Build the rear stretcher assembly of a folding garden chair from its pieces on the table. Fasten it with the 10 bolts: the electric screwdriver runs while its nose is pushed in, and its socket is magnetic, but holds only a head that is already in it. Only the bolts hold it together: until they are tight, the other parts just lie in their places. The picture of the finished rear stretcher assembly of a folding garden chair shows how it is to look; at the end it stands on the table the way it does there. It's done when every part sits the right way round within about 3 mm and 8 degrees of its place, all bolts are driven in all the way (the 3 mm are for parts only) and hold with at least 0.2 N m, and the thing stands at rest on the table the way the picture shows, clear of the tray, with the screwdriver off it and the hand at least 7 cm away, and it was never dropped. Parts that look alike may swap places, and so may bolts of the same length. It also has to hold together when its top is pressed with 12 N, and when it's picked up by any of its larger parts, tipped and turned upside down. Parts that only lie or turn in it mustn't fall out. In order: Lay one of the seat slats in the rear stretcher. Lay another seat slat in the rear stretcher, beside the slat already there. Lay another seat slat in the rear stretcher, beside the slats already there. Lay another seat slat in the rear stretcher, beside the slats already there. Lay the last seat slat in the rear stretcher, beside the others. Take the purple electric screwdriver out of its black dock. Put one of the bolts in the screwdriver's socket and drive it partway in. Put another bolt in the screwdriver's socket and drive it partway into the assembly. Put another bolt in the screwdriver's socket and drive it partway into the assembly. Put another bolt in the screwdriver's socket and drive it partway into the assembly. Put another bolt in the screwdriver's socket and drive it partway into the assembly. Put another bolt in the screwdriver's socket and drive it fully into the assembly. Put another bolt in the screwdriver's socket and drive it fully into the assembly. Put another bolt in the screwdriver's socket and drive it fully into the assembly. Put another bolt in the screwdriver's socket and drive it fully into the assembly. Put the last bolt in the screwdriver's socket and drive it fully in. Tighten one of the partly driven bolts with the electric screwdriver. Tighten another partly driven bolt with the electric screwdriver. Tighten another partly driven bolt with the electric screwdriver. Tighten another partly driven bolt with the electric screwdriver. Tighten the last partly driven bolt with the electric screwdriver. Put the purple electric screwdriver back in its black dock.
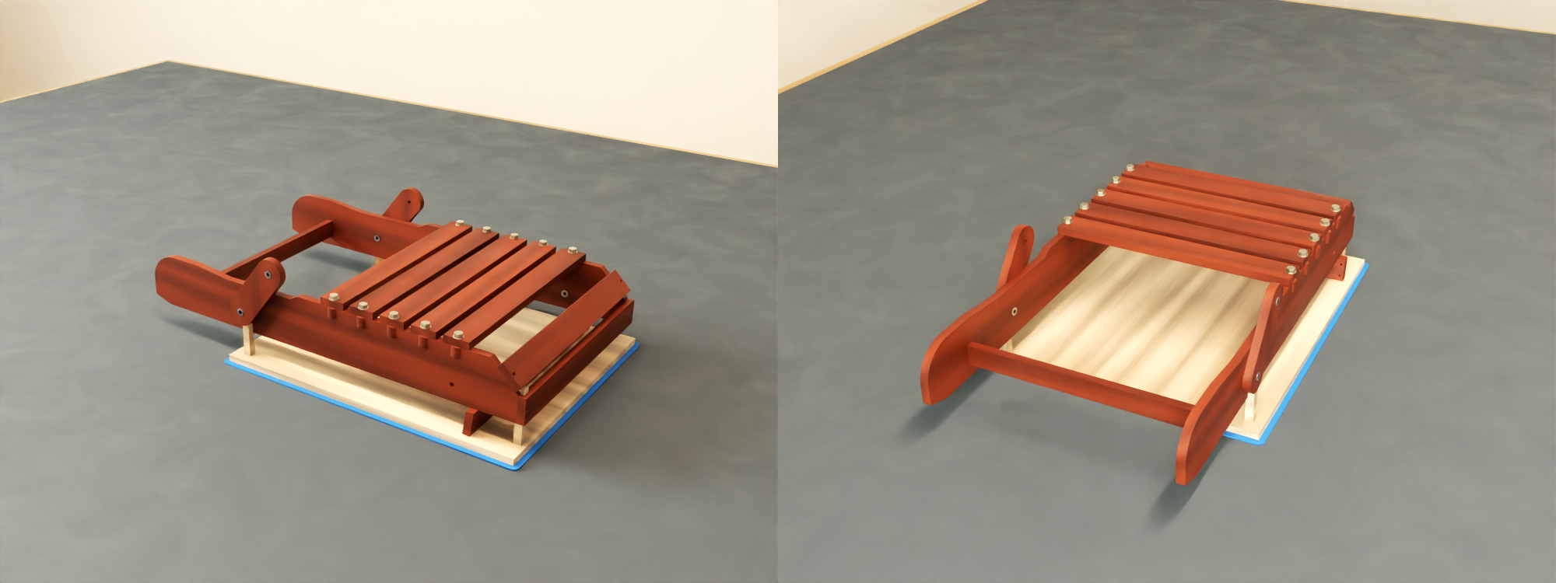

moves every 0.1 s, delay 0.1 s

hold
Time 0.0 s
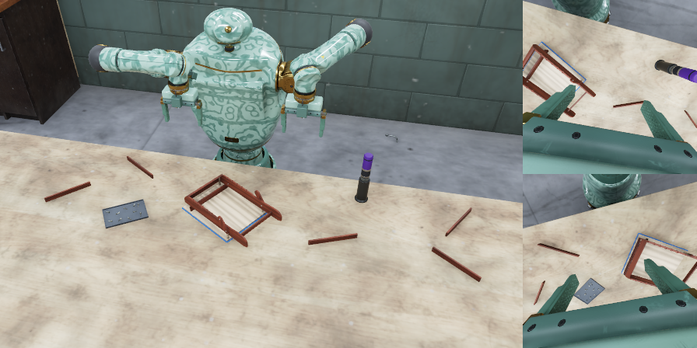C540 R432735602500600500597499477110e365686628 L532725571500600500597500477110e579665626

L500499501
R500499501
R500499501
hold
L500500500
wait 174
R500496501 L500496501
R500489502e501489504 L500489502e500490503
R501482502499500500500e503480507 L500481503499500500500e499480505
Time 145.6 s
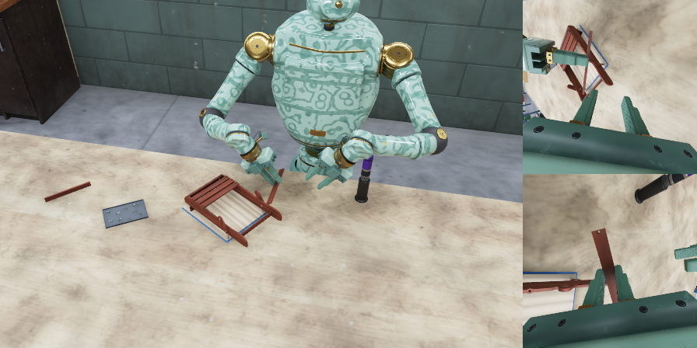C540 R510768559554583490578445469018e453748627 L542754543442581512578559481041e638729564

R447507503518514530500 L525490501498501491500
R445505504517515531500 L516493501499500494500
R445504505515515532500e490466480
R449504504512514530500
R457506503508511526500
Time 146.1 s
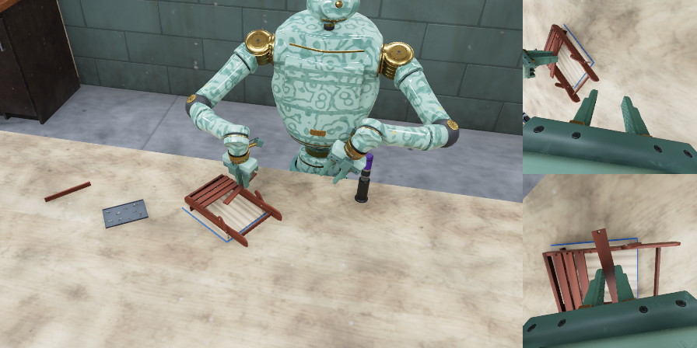C540 R481772561501599512579506439018e443728616 L552750544451587510584550480041e644720563

R470509502505508519500
R486513501502504510500
R497513500
hold
hold
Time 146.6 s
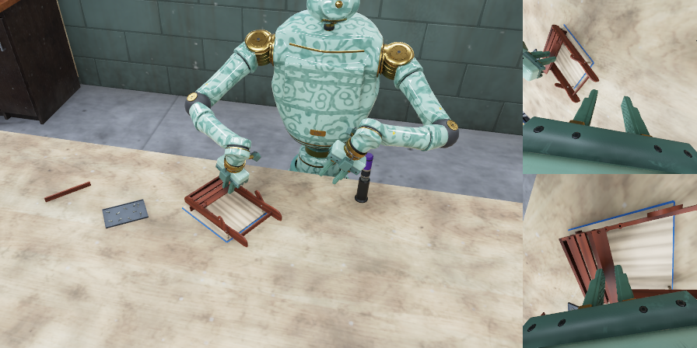C540 R470777561480596519568528432018e444724612 L551750543451587511584550480041e644720563

hold
hold
hold
hold
hold
hold
hold
R500500501
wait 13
R500504500
R500510500e504511502
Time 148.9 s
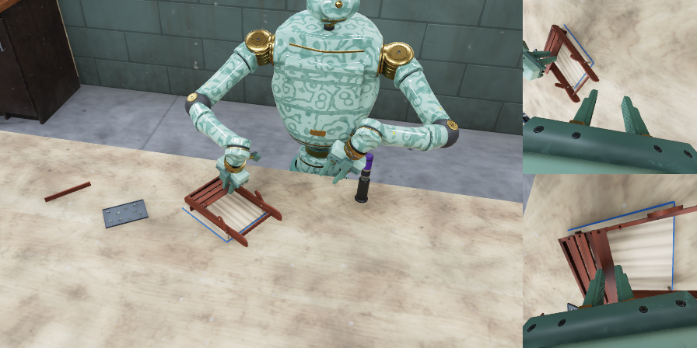C540 R470778561480596519569527432018e444724612 L551750544451587511584550480041e644720563

R500512500
R500510500
R500506500
R501504501500500499500
R501503501
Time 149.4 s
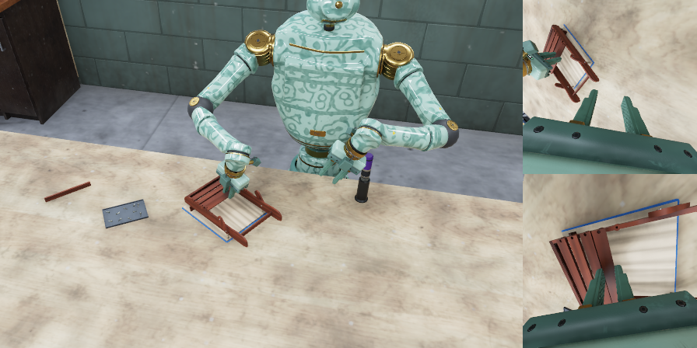C540 R470783561480596519569527433018e446728613 L551750544451587511584550480041e644720563

R500503500
hold
hold
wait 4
R499501500500500500514 L500499500
R499501500500500500503
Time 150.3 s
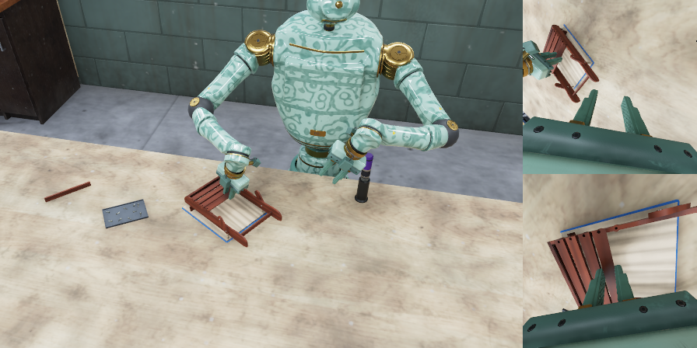C540 R470784561481596519569527433018e446729613 L552750544451587511584550480041e644720563

R500501500500500500508
hold
hold
hold
R500499501
R500496501
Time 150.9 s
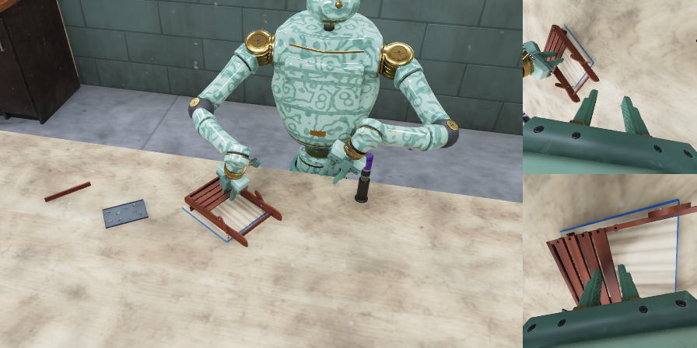C540 R470784561481596519569527433028e446729613 L551750543451587511584550480041e644720563

R501492500500500500503
R501487499
R500482499
R500481500
R500483501
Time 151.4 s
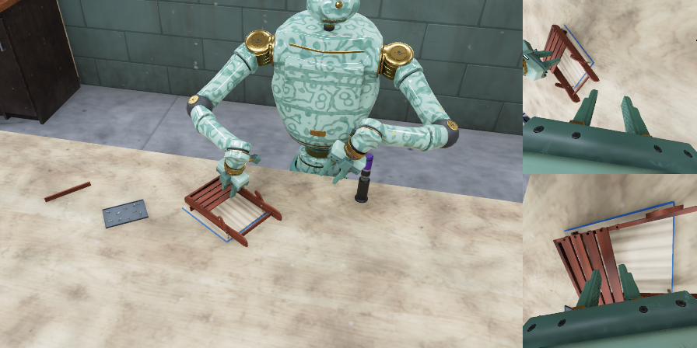C540 R470779561481596519569527433031e445726612 L552750543451587511584550480041e644720563

R500487501
R499492500500500500505
R499496500
R500498500500500501497
hold
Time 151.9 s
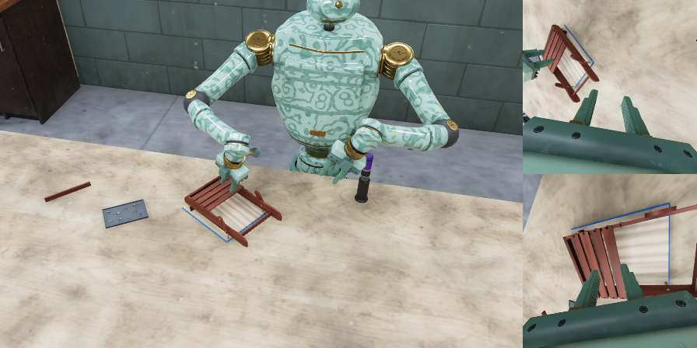C540 R470773561481596519569527433036e443721611 L552750543451587511584550480041e644720563

R500500501500500500500
R500500501
hold
hold
hold
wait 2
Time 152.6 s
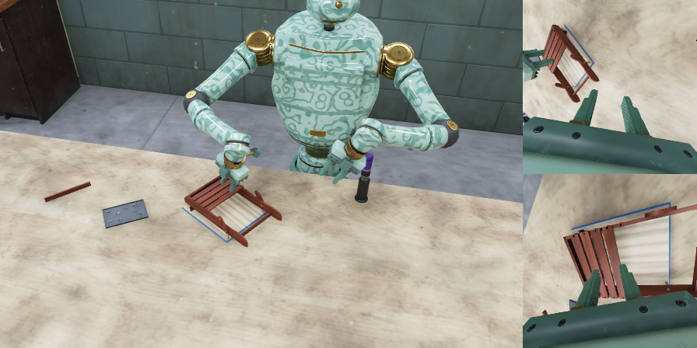C540 R470773561481596519569527433033e443721611 L551750543451587511584550480041e644720563

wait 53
Le501496499
Le504487497
Le506480496
Le506478495
hold
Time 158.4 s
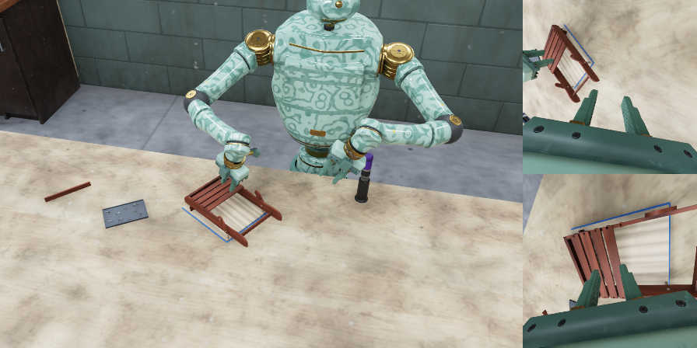C540 R470773561481596519569527433033e443721611 L551750543451587510584550480041e645715562

Le502493499
R500499500
hold
hold
hold
hold
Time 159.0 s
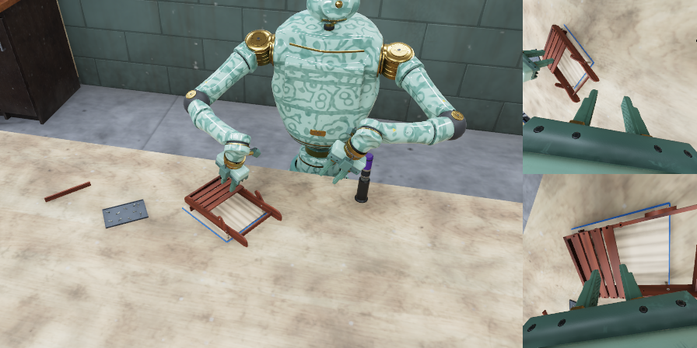C540 R470773561481596519569527433033e443721611 L552750543451587511584550480041e646711561

hold
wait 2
R492495500499501499500 L492503505501500503500
R481489498497503498504e491499510 L480509511502500507500
R469486497495504497500 L469514517502500511500
R459485498494505496500 L462517520503500514500
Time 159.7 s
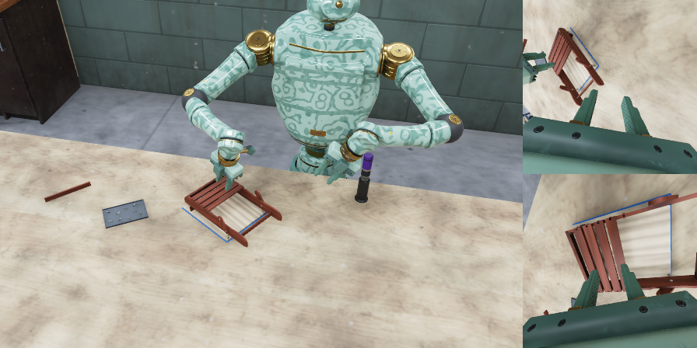C540 R465770560483597517567524430037e441721613 L546753547445583512581556481041e645714561

R453490497494506495500 L466516518503500514500
R452501497493506495500 L474512513502500511500
R454514497493506495500e495513520 L485506507501500506500
R457523497494505496500
R462530498495505496500
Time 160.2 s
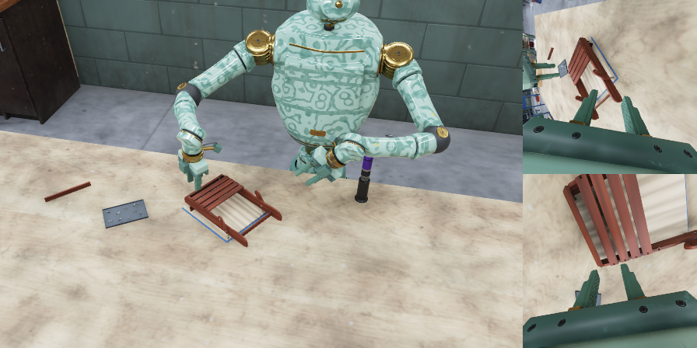C540 R440771558494600506561509421037e434722625 L532759553432571516569570483041e639727564

R466533497495505497500 L501500500
R473529497496503498500
R482521498497502498500
R491512499
R497504500
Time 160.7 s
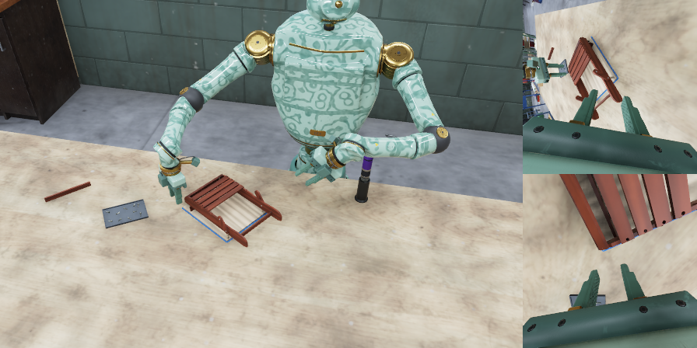C540 R425785557500600500555500417037e436728627 L532759553432571516569570483041e639727564

hold
hold
hold
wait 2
B500497500
B500491500
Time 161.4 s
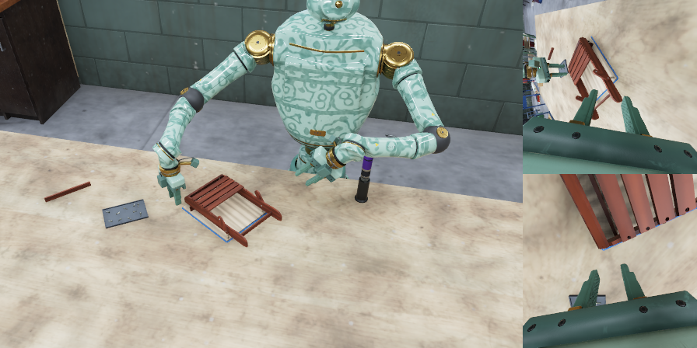C540 R424785557500600500556500417037e436728628 L532759553431571516569570483041e639727564

B500484500
B500477500
B500470501
B500464501
B500459500
